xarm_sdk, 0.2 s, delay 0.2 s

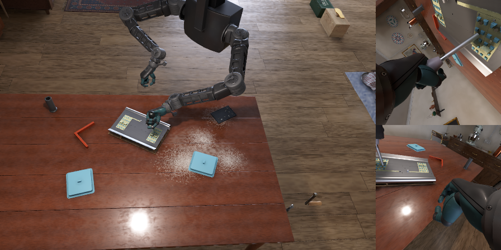R 456 -97 93, 10 26 -96, 94 -34 0, 3, tips 17 34 106, 18 61 108, 6 43 74, -10 40 66. L 728 185 168, 86 50 -8, -50 86 8, 0, tips 36 -63 103, 20 -35 71, 5 -34 71, -9 -31 65. Base. Camera 1346 839 1419, -50 -33 -80, -64 76 8
right.set_servo_cartesian([455.8, -97.2, 92.8, 179.8, -16.1, 70.1])
right.set_gripper_position(29)
right.move_thumb(17.5, 33.7, 106.5)
right.move_index(18.3, 60.5, 107.7)
right.move_middle(6.1, 43.5, 73.8)
right.move_ring(-10.1, 40.2, 66.3)
left.set_servo_cartesian([728.2, 184.6, 168.0, 135.6, 83.2, 165.6])
left.set_gripper_position(0)
left.move_thumb(35.9, -62.7, 103.1)
left.move_index(19.8, -35.0, 71.1)
left.move_middle(5.4, -33.6, 70.6)
left.move_ring(-8.6, -30.5, 64.9)
base.move(0.0, 0.0, 0.0)

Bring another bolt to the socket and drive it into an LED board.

right.set_servo_cartesian([455.2, -97.2, 92.7, 179.9, -16.0, 70.1])
right.set_gripper_position(27)
right.move_thumb(17.5, 33.8, 106.5)
right.move_index(18.3, 60.4, 107.6)
right.move_middle(6.0, 43.7, 73.2)
right.move_ring(-10.2, 40.7, 65.8)
left.set_servo_cartesian([727.3, 184.6, 163.8, 134.4, 83.3, 164.4])
left.move_thumb(34.8, -64.3, 101.9)
left.move_index(21.5, -44.1, 57.2)
left.move_middle(4.8, -46.6, 58.6)
left.move_ring(-10.1, -42.5, 52.0)
